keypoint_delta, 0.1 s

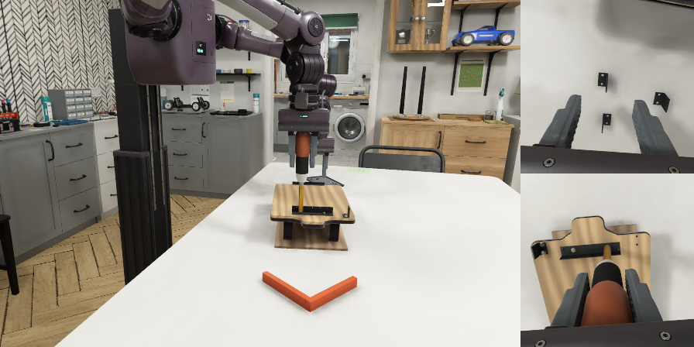R 97 186 840, 0 100 -1, -100 0 8, 34. L 181 302 1192, 0 100 0, -100 0 1, 50. Base. Camera 395, 0 25 97, 100 -1 0

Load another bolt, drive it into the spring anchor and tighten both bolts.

R499507499466500503534500498 L500500499501501501501501501 B500500500
